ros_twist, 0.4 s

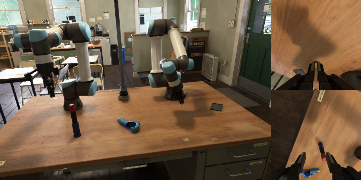R 553 -398 330, 0 0 -100, -91 -41 0, 54. L 367 368 111, -11 38 -92, -81 -57 -14, 6. Camera 1472 -84 659, -92 12 -37, 14 99 -4

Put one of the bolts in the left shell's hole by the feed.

right_twist: {linear: {x: 0.000, y: 0.000, z: 0.000}, angular: {x: 0.00, y: 0.00, z: 0.00}}
right_gripper: {position: 0.054}
left_twist: {linear: {x: 0.033, y: -0.209, z: 0.013}, angular: {x: -0.37, y: -0.30, z: 0.17}}
left_gripper: {position: 0.000}
